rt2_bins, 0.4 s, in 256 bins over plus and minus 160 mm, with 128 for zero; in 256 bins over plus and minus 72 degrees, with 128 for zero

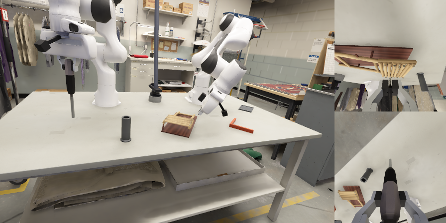R 577 -508 308, 0 0 -100, -61 -79 0, 27. L 567 57 120, -28 -39 -88, 82 -57 -2, 6. Camera 1292 -426 406, -87 36 -33, 35 93 10

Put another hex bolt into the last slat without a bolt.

0 128 128 128 128 128 128 255 145 93 127 120 133 124 244
